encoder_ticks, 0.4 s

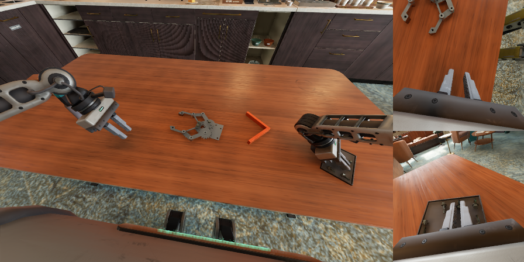R joints 83 45 -127 76 -113 101 155, 382 -494 783, -39 -78 -50, -90 44 0, 10. L joints 26 78 -32 112 -80 77 -64, 360 302 863, 0 -43 -90, -100 0 0, 24. Torso joints 366. Base. Head 8 52. Camera 114 10 1232, 61 8 -79, 14 -99 0
2991,2565,598,2915,759,3199,3817,10,2344,2933,1681,3327,1139,2928,1319,24,366,0,0,2048,2138,2640

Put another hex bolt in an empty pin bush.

3077,2608,621,3026,773,3264,3802,0,2344,2933,1681,3327,1139,2928,1318,24,366,0,0,2048,2138,2639
